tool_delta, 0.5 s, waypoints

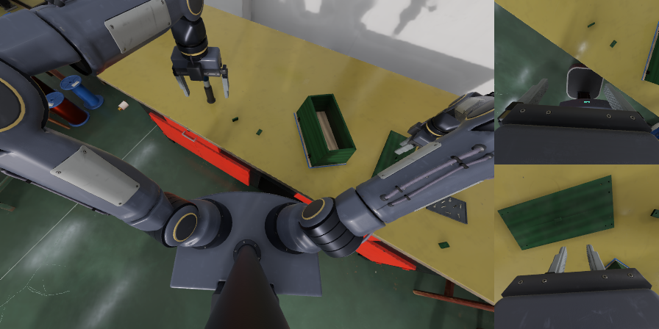R 626 590 325, 0 100 0, -69 0 -72, 38. L -123 375 397, 0 100 1, 100 0 -5, 110. Base. Camera 1469, 0 92 39, 100 0 0

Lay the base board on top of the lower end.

R549455567500500482500 L500500500 B500500500
